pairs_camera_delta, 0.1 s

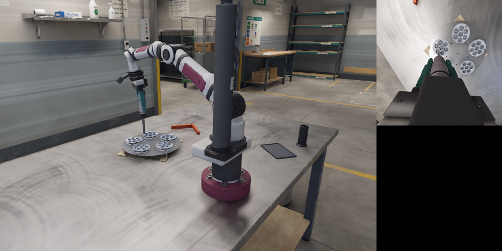R -216 -85 1264, 13 91 39, 44 30 -85, 32. Camera 510, -1 -94 -33

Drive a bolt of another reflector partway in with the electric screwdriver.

position x=+0 y=+2 z=+1 rotation rx=+0.0 ry=+0.0 rz=+0.1 grip=-32
